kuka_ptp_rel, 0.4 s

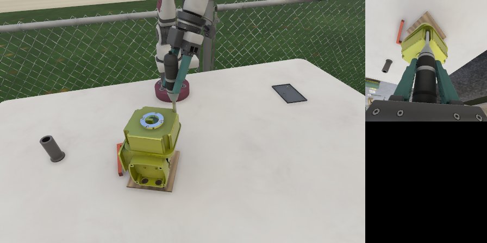R joints -6 11 100 -47 74 62, 399 -58 282, 17 -38 -91, 92 40 1, 36. Camera 866 -125 561, -74 15 -65, 22 97 -4

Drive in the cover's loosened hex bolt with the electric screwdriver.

PTP_REL {A1 -0.15, A2 -0.15, A3 -0.60, A4 -0.16, A5 0.91, A6 -0.54}
GRIP(0.0)
